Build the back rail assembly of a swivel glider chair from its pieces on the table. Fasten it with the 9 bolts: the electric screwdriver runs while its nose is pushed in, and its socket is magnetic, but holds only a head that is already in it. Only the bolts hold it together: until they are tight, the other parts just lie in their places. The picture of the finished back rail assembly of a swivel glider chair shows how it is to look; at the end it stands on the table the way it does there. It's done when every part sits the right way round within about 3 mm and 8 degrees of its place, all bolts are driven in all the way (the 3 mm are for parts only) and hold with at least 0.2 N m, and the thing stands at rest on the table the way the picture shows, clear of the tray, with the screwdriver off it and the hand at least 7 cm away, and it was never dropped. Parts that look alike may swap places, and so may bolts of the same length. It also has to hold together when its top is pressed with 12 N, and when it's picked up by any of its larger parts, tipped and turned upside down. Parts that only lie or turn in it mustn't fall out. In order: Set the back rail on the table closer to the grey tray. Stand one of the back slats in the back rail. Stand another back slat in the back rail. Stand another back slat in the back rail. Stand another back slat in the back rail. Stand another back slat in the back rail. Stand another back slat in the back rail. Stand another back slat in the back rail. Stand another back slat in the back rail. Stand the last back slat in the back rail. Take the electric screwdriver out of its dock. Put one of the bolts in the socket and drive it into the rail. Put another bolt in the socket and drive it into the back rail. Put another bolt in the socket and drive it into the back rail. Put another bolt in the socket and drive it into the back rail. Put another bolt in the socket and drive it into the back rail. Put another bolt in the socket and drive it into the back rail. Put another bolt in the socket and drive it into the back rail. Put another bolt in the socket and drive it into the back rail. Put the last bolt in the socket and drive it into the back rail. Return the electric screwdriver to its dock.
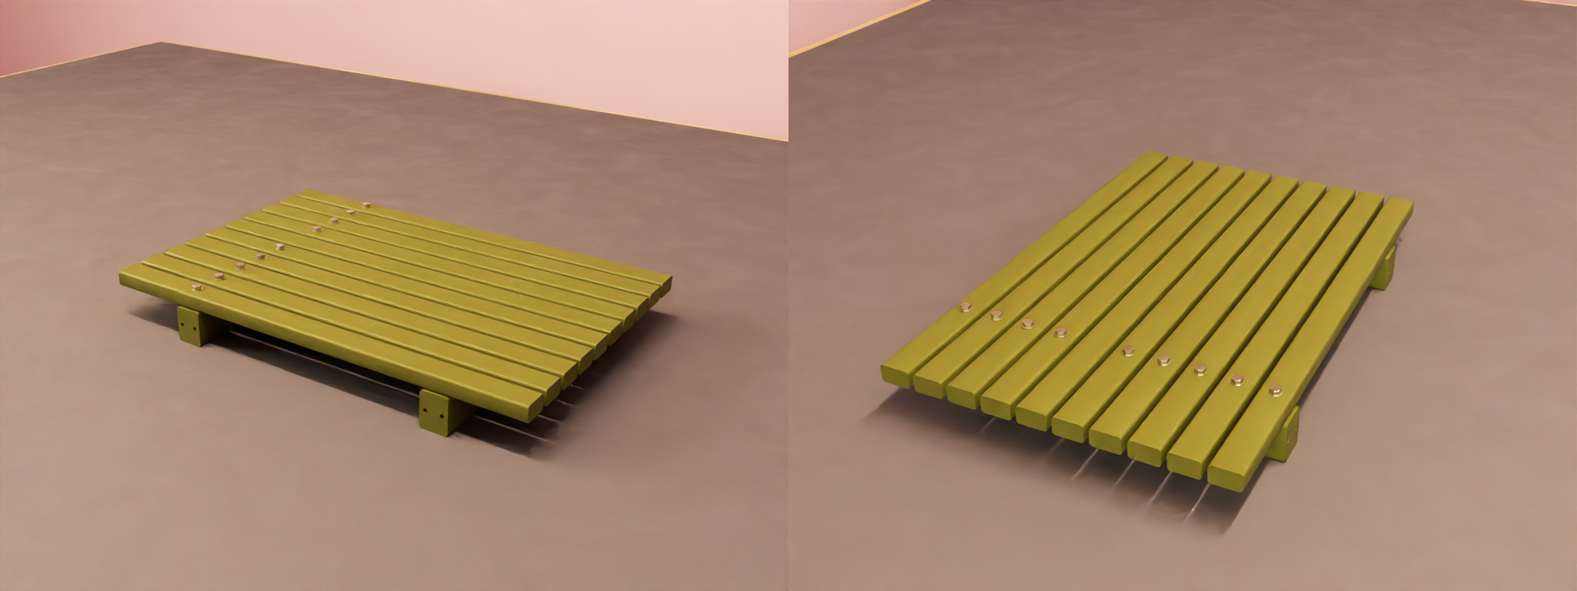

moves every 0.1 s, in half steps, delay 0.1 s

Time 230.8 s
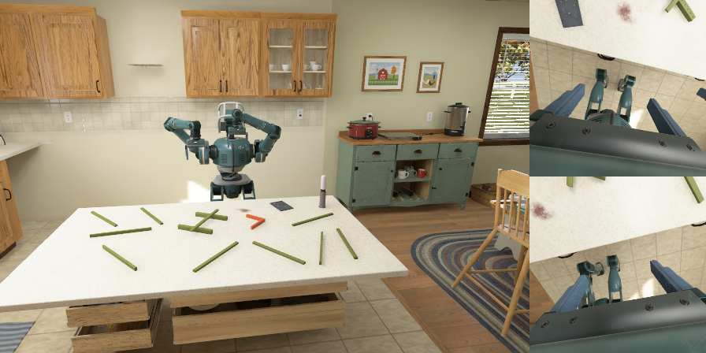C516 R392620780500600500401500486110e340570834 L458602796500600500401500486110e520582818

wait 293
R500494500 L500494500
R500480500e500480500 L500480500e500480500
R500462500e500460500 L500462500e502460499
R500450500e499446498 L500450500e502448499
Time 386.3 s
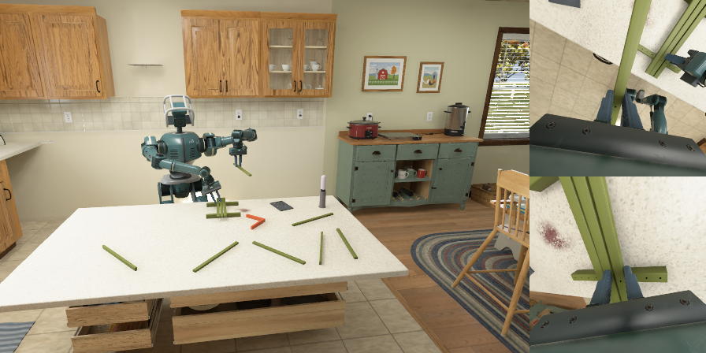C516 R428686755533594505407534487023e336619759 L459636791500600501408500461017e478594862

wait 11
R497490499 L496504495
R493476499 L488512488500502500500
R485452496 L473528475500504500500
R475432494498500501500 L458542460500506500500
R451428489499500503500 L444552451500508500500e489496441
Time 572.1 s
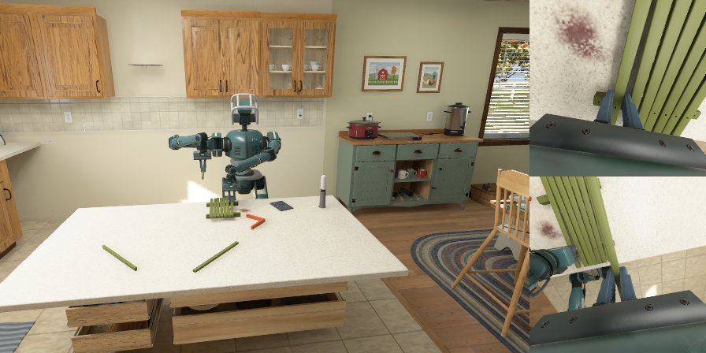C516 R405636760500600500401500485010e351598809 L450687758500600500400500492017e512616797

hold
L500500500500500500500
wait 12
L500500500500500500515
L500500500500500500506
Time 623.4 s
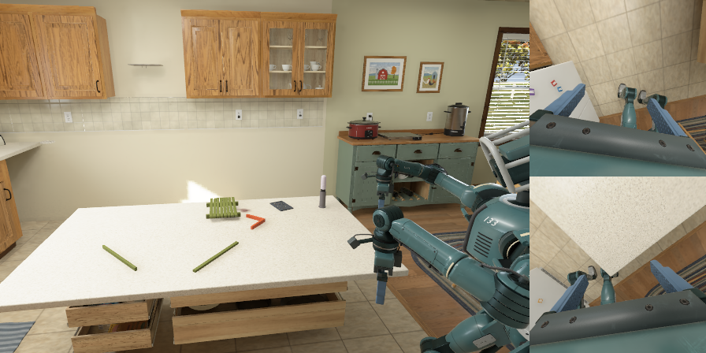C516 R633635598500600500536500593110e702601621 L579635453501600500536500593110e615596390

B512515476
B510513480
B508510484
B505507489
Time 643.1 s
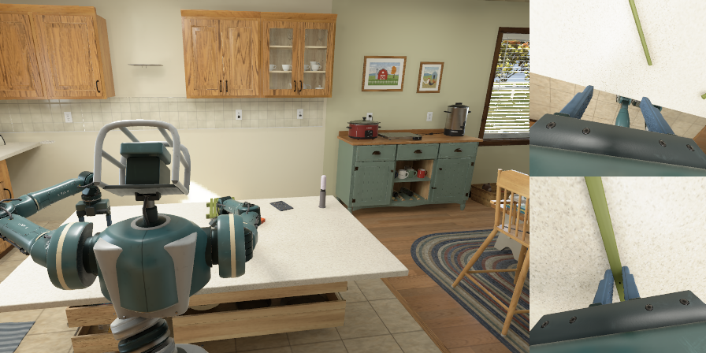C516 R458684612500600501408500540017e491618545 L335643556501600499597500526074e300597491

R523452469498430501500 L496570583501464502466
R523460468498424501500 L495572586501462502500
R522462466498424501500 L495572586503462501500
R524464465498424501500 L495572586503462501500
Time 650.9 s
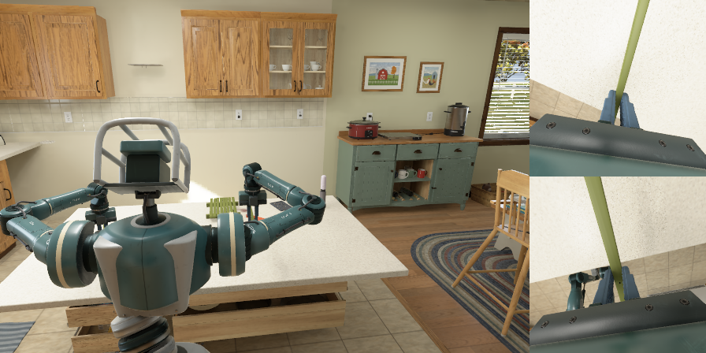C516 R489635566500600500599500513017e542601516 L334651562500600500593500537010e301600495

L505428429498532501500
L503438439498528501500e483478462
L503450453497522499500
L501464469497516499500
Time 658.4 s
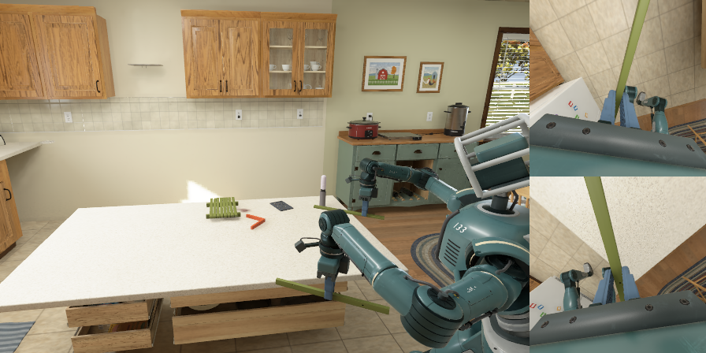C516 R616635585500600500542500591017e689600603 L551635445500600500542500591010e584596379

B466476502
B469478502
B472481501
B476484501
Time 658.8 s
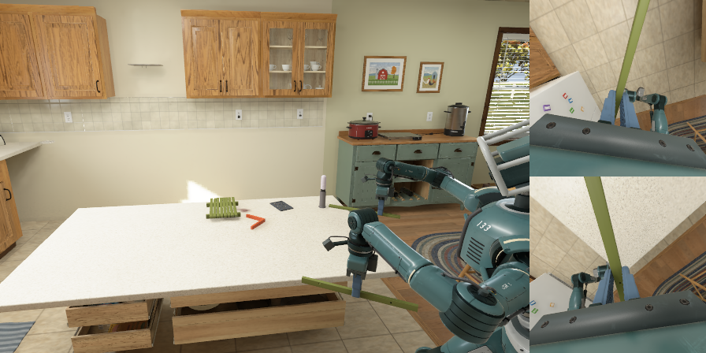C516 R633635588500600500542500591017e705600606 L568635447500600500542500591010e601596381

B481486501
B485489501
B489492501
B493496500
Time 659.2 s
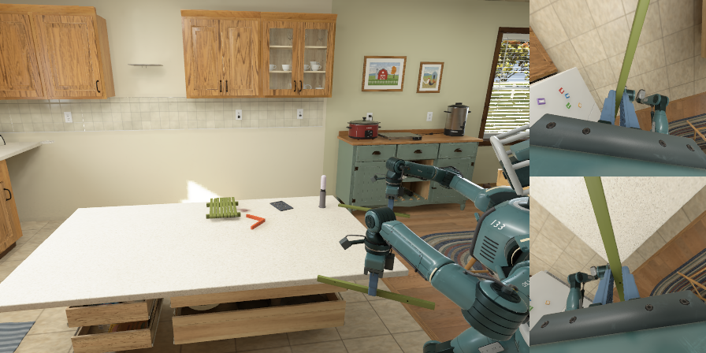C516 R642635590500600500542500591017e713600608 L577635448500600499542500591010e610596382

hold
B499498502
B498496506
B495494509
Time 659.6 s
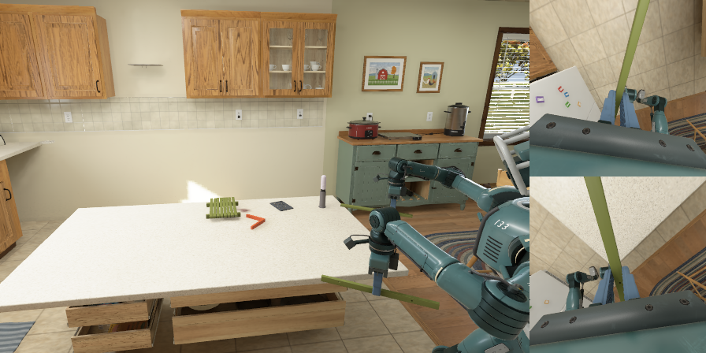C516 R643635590500600500541499591017e713600608 L579635448500600500541500591010e612596382

L502498499 B493492512
B492489515
B491486519
B489484522
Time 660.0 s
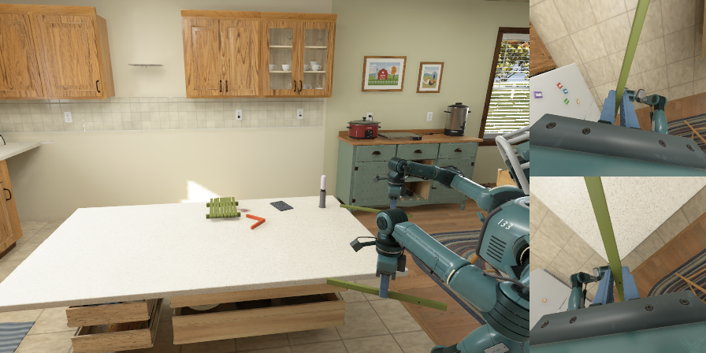C516 R643635589500600500537499593017e712600611 L585635445500600500537500593010e620596381

B487481525
B486479528
B484477532
B483476535
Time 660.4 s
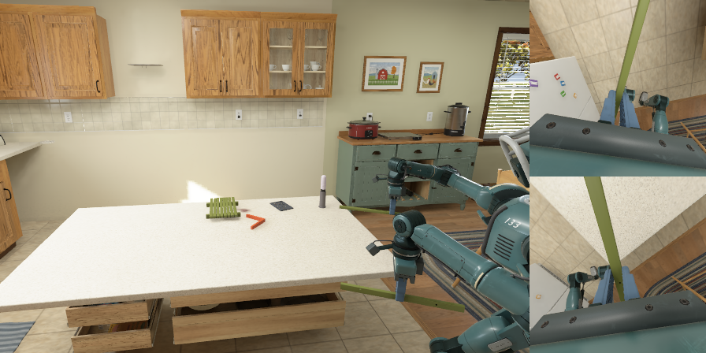C516 R642635589500600500531500595017e710600616 L595635441500600500530500595010e637596379

B482473538
B481471540
B480469542
B478468545
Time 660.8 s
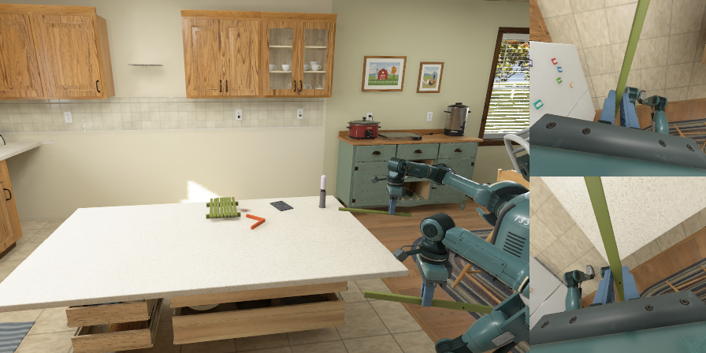C516 R642635588500600500519500598017e705600623 L612635436500600500519500598010e661596379

B477467546
B476465549
B476463551
B475461553
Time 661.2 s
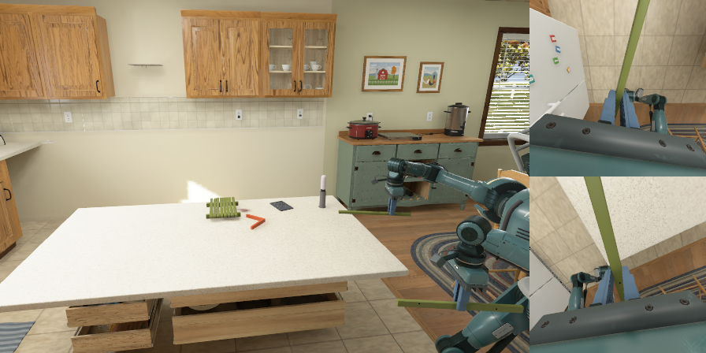C516 R641635587500600501506499600017e699600631 L633635432500600500505500600010e690596383

B474461554
B474460555
B474459556
B473458557
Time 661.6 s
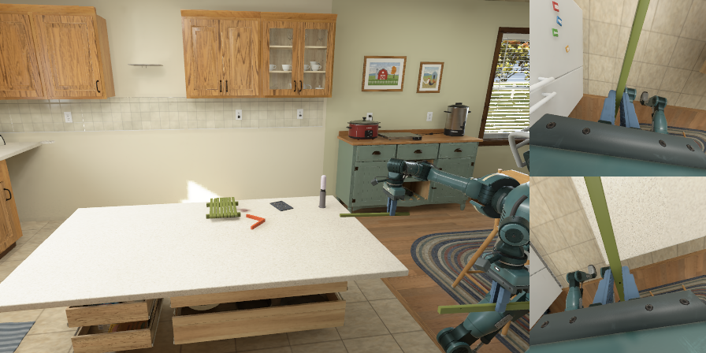C516 R640635586500600501487499599017e690600639 L660635432500600500487500599010e722596393

B472458558
B472457559
B472457558
B472457558
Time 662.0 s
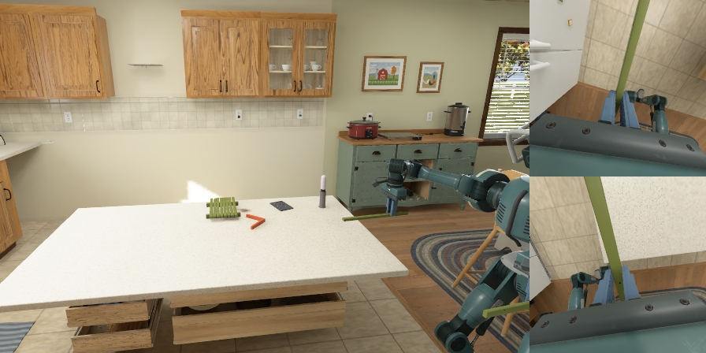C516 R640635585500600501472499596017e680600645 L683635435500600500472500596010e754596409

B472457559
B473458559
B473459557
B473459557
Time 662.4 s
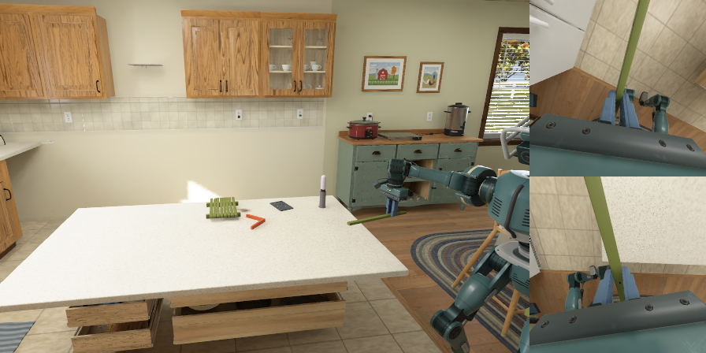C516 R640635583500600500456500590017e669600650 L708635444500600500456500590010e782596429

B473459556
B474460554
B475461553
B476462552
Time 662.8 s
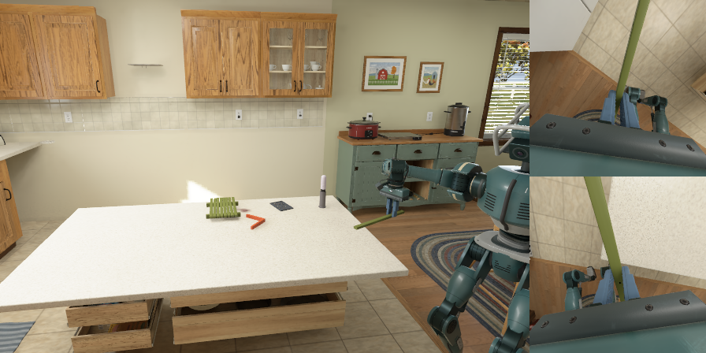C516 R640635582500600500442500582017e657600652 L730635456500600500442500582010e805596453

B476463550
B477465548
B478467546
B479469544
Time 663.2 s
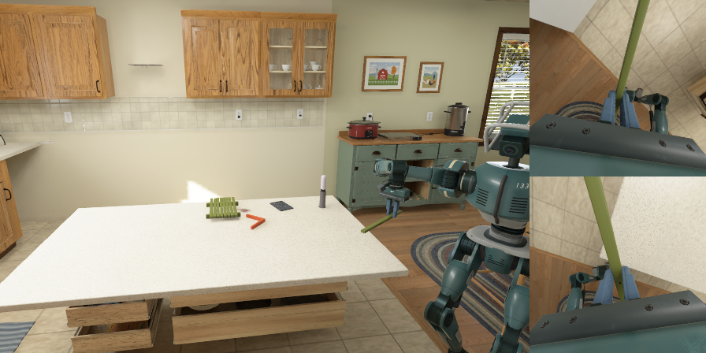C516 R640635581500600500430500571017e647600653 L749635471500600500429500571010e822596477

B480471541
B481472538
B482474536
B484476533
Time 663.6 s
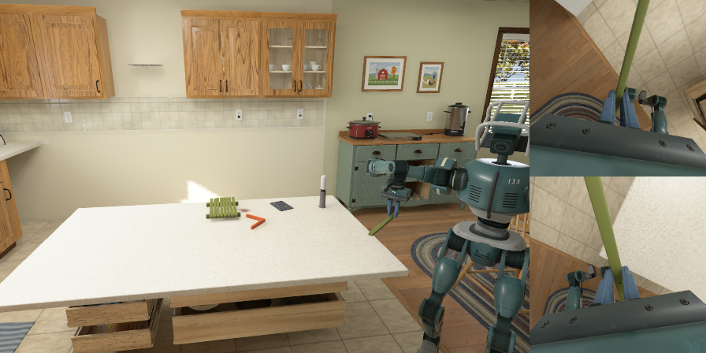C516 R640635580500600500422500562017e639600652 L762635483500600500422500562010e833596498

B485479530
B487481527
B488483524
B490485521
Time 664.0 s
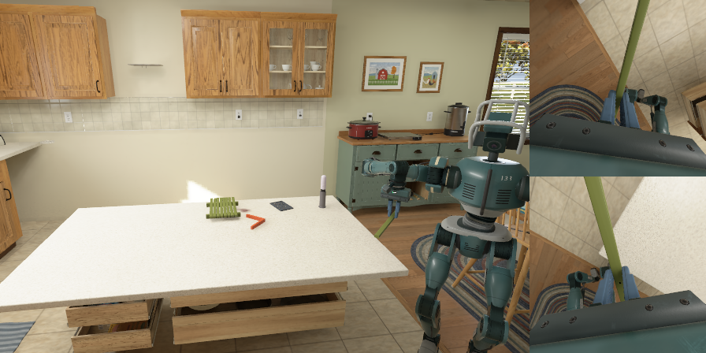C516 R640635579500600500417500556017e633600651 L769635492500600500417500556010e840596514

B491488518
B493490514
B494492511
B496495507
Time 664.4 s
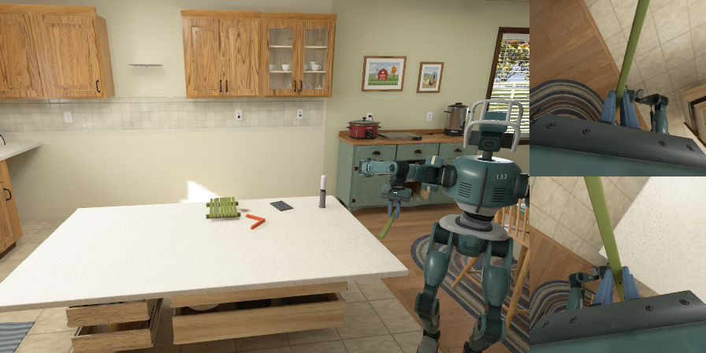C516 R640635579500600500415500552017e630600651 L773635498500600500415500552010e842596522

hold
B499499501
B497497500
B493494499
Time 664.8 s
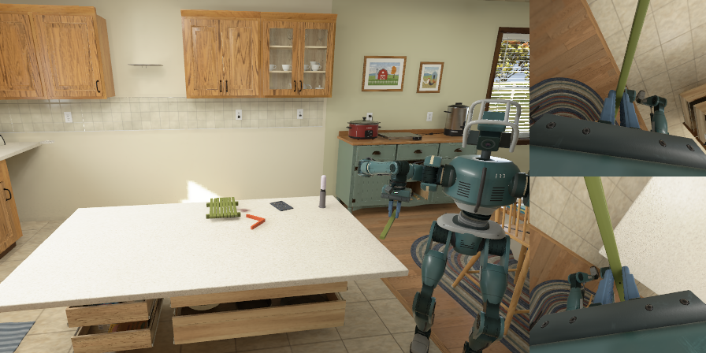C516 R640635579500600500414499551017e630600651 L774635499500600500414500551010e843596524

B489491498
B486489497
B483486497
B480484496
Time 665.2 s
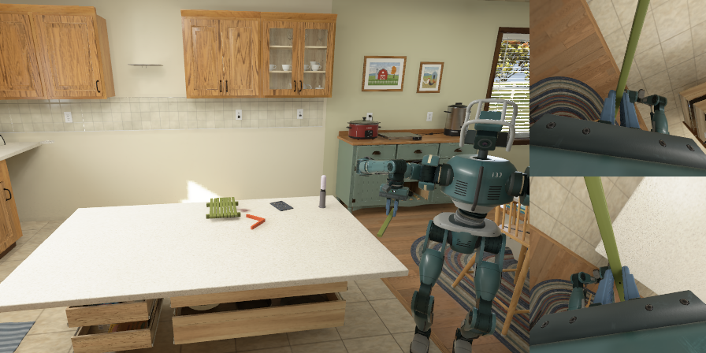C516 R639635586500600500415500552017e629600659 L772635505500600500414500552010e841596531

B477481496
B473479495
B470477494
B468474494
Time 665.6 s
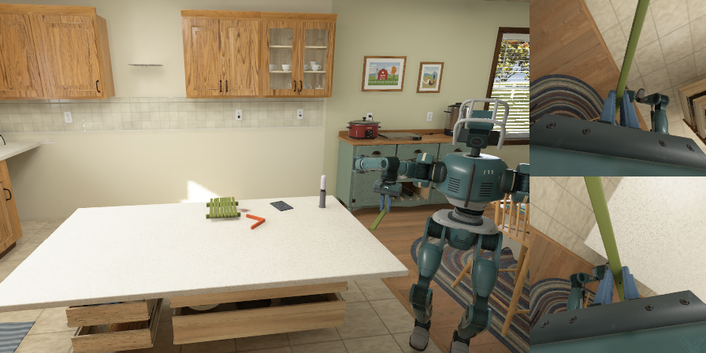C516 R637635601500600500415500553017e628600675 L769635518501600500415500553010e838596544

B466472493
B463470493
B460469492
B458467492
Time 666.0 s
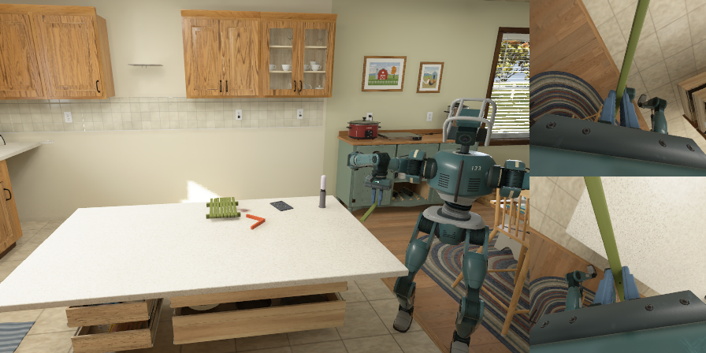C516 R633635626500600500417500555017e626600698 L763635540501600500416500555010e833596562

B456466492
B455464492
B453462491
B451461491
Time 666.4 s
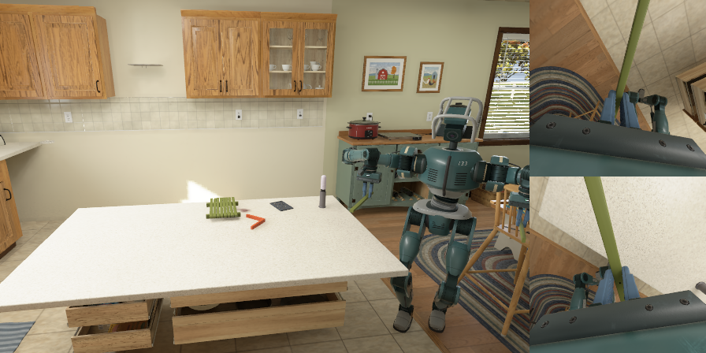C516 R631635649500600500418500557017e625600726 L759635561500600500418500557010e828596584

B450461491
B450461491
B449460490
B449460490
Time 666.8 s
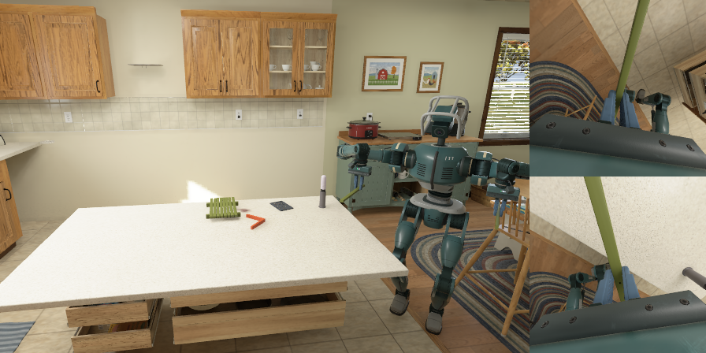C516 R628635680500600500419500559017e624600756 L754635588501600500419500559010e824596610

B449459490
B449459490
B449460490
B449461491
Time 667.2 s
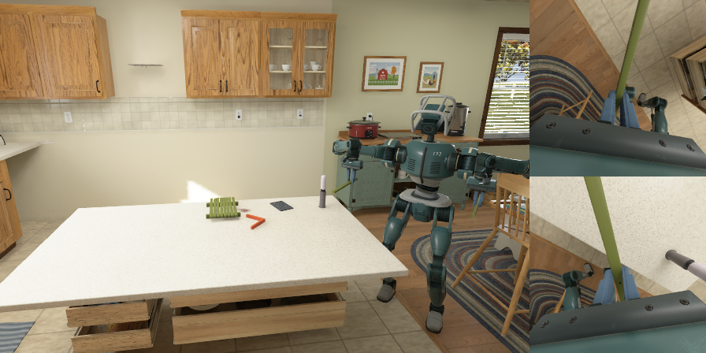C516 R626635716500600500421500562017e625600788 L748635620501600500421500562010e820596635

B450461491
B452461491
B453462491
B455464491
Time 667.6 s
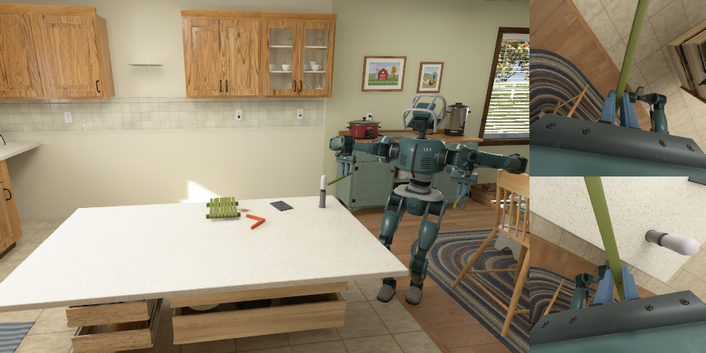C516 R625635745500600500423500564017e626600818 L745635647501600500423500564010e817596660

B456466491
B458467492
B460468493
B462470493
